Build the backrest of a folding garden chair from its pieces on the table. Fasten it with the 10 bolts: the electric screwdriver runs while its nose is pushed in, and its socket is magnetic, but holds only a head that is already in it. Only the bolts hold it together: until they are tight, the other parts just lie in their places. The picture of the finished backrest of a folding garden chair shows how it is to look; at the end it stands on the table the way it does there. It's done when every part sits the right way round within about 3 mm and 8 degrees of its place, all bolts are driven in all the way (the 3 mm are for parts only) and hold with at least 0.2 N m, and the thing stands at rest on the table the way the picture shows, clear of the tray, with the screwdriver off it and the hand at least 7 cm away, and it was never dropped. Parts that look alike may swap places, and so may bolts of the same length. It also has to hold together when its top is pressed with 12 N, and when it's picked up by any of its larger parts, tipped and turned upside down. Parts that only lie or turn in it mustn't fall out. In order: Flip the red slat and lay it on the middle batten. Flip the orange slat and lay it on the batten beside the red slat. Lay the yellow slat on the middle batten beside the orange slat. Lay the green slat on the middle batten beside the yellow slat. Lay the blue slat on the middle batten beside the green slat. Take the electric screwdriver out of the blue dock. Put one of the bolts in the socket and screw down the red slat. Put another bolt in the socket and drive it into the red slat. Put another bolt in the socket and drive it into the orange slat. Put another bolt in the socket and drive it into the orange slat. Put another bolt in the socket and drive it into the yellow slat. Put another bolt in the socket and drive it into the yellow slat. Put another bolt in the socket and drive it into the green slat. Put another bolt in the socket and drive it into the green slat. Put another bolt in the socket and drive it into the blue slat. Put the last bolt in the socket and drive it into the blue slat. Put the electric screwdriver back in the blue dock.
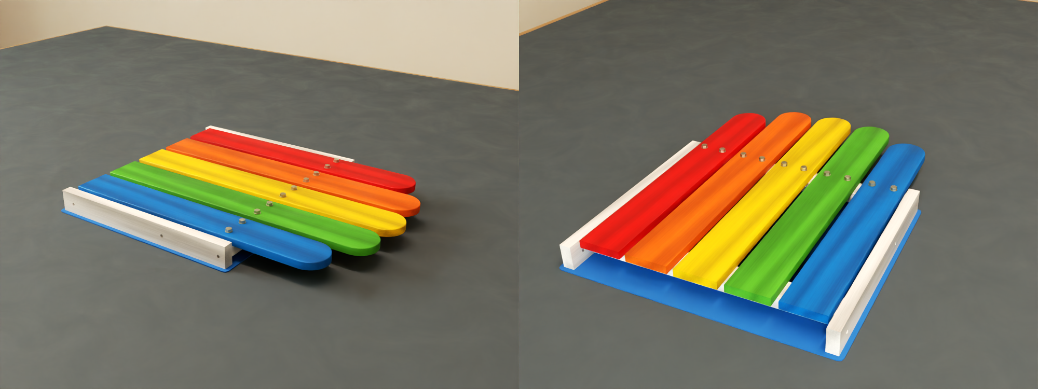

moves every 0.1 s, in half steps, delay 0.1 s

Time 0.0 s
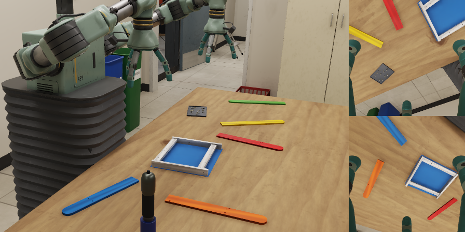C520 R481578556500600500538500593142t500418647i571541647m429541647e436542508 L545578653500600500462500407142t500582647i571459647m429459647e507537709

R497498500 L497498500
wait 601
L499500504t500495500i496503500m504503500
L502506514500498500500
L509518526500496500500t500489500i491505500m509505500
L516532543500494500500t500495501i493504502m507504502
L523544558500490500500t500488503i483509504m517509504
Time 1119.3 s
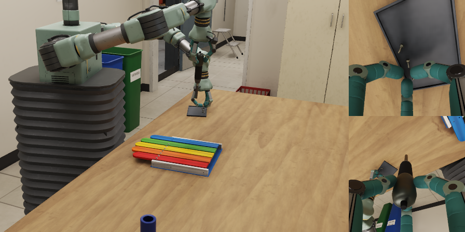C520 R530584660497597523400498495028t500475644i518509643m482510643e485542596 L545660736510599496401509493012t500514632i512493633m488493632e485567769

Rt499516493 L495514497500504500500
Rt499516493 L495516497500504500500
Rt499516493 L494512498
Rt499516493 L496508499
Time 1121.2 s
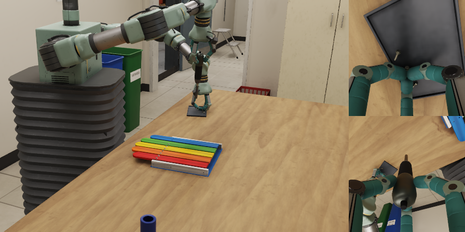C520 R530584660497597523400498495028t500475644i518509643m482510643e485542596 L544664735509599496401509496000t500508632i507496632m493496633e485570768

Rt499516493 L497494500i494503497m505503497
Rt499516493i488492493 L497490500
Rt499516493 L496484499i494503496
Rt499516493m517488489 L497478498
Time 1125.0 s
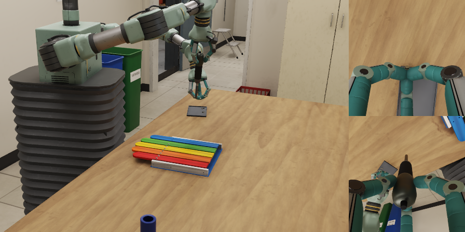C520 R530584660497597523400498495028t500475644i518509643m482510643e485542596 L537641707516586452413490452000t500508633i507496633m493496633e476569779

Rt499516493 L466476382437482506500
Rt499516493 L465486384439484506500
Rt499516493 L467494388445488505500
Rt499516493 L471498399453492504500
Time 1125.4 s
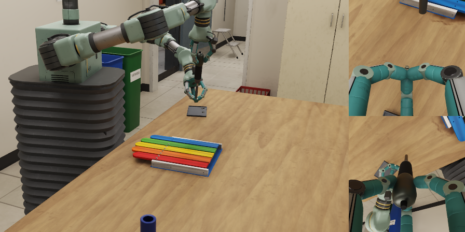C520 R530584660497597523400498495028t500475644i518509643m482510643e485541596 L531637686520564426419468451000t500508633i507496633m493496633e475578780

Rt499516493 L480502414464494502500
Rt499516493 L489506436474496501500t500496497
Rt499516493 L494506457
Rt499516493i488493494 L497506476
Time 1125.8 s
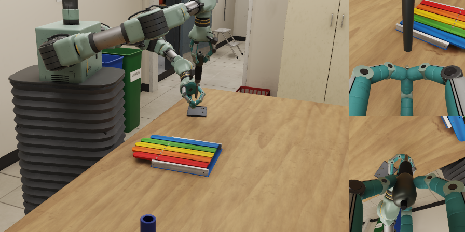C520 R530584660497597523400498495028t500475644i518509643m482510643e485541596 L529638673521550416421459455000t500508633i507496633m493496633e477587776

Rt499516493 L498502489
Rt499516493
Rt499516494
Rt499516494
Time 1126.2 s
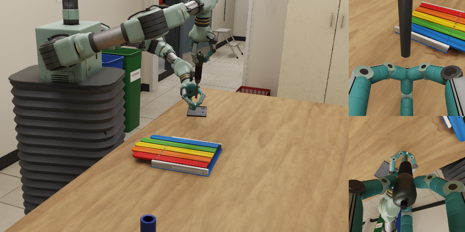C520 R530584660497597523400498495028t500475644i518510643m482510643e485541596 L530639672521550416421459455000t500508633i507496633m493496633e477588776

Rt499516493
Rt499516493
Rt499516493
Rt499516493
Rt499516493
Rt499516493
Rt499516493
Rt499516493
Rt499516493
Rt499516493
Rt499516493
Rt499516493
Rt499516493
Rt499516493
Rt499516493
Rt499516493
Rt499516493
Rt499516493
Rt499516492
Rt499516492
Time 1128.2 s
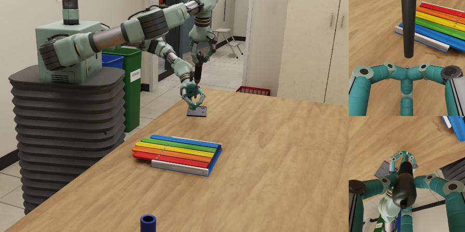C520 R530584660497597523400498495028t500475645i518510643m482510643e485541596 L530639672521550416421459455000t500508633i507496633m493496633e477588776

Rt499516492
Rt499516493
Rt499516493
Rt499516493
Rt499516493
Rt499516493
Rt499516493
Rt499516493
Rt499516493
Rt499516493
Rt499516493
Rt499516493
Rt499516493
Rt499516493
Rt499516493
Rt499516493
Rt499516493
Rt499516493
Rt499516493
Rt499516493
Rt499516493
Rt499516493
Rt499516493 L497494498
Rt499516493 L497490498500500497500
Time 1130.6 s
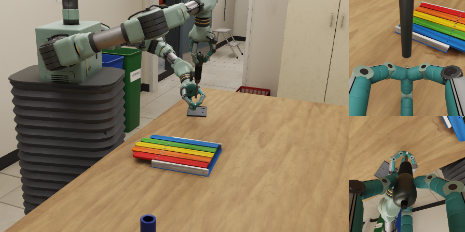C520 R530584660497597523400498495028t500475644i518510643m482510643e485541596 L530639672521550416421459455000t500508633i507496633m493496633e477588776

Rt499516493 L498484499
Rt499516493 L498476499499502494500
Rt499516493 L500472497499502494500
Rt499516493 L498472496498502496500
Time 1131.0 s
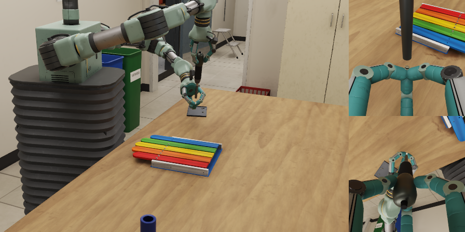C520 R530584660497597523400498495028t500475644i518510643m482510643e485541596 L530636672522549416419460456000t500508633i507496633m493496633e477587776

Rt499516493 L498478496e504492498
Rt499516493 L498482496498500499500
Rt499516493 L498486496
Rt499516493 L497488498
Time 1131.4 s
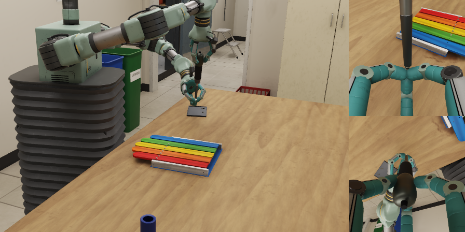C520 R530584660497597523400498495028t500475644i518510643m482510643e485541596 L530633671522548415419461457000t500508633i507496633m493496633e477585776

Rt499516493 L497492498
Rt499516493
Rt499516493
Rt499516493
Rt499516493
Rt499516493
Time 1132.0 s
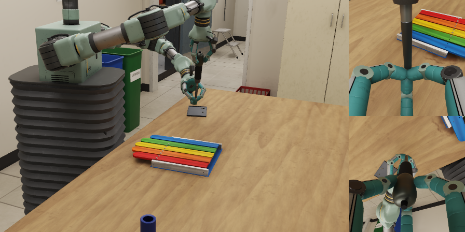C520 R530584660497597523400498495028t500475644i518510643m482510643e485541596 L530632671522548415419461457000t500508633i507496633m493496633e477584776

Rt499516493
Rt499516493
Rt499516493
Rt499516493
Rt499516493
R496498495t499516493
R497500493t499516493
R499502492t499516493
R498502489t499516493
R498502489t499516493
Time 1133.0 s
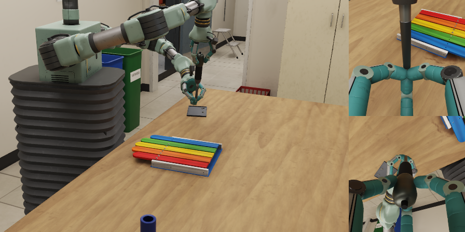C520 R530585659497597523400498495028t500475644i518510644m482510643e485542595 L530632671522548415419461457000t500508633i507496633m493496633e477585776

R497500490500510503500t499516493 Lm505503496
R496500495501524506500t499516493i487492493 Lt500495497i493504495
R496498499500538507500t499516493 Lm506504495
R495500504499544509500t499516493 Lt500494496i492504494m507504494
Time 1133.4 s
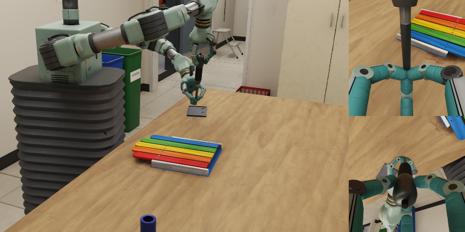C520 R531585658497597523400496507028t500475644i518510644m482510643e485542594 L530632671522548415419461457000t500508633i507496633m493496633e477585776

R495498507497546510500t499516493 L497496498t500496497i494503496m505503496
R495498507497544510500t499516493
R497498505499544509500t499516493m516487490 Lt500495497i493504495m506504495
R495498504499544509500t499516493 Lt500495496i492505494
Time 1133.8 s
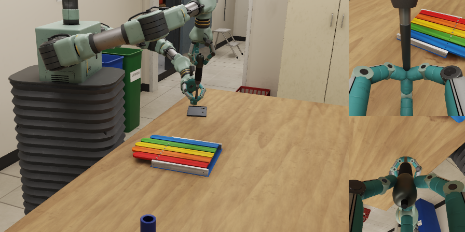C520 R530585660498597523407490534028t500475644i518510644m482510643e485542595 L530632671522548415419461457000t500507633i507496633m493496633e477585776

R496498502499546509500t499516493 Lt500494496m507505494
R497498500499546509500t499516493 Li491505493m508505493
R497496500499546509500t499516493 Lt500493495i490506493m509506493
R497496500500544510500t499516493 Li489506492m509506492
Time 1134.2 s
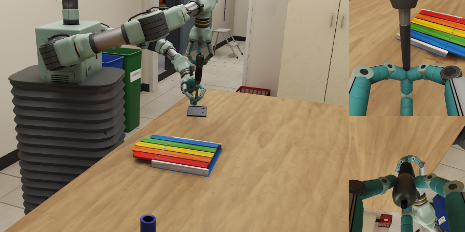C520 R531585660499598522421485559028t500475645i518509643m482510643e485543596 L530632671522548415419461457000t500507633i507496633m493495633e477585776

R497498500500544510500t499516493
R498498499499544509500t499516493
R497498498497546510500t499516493 Li490506492m510506492
R497496498497546510500t499516493 Lt500494496i492505494m508505494
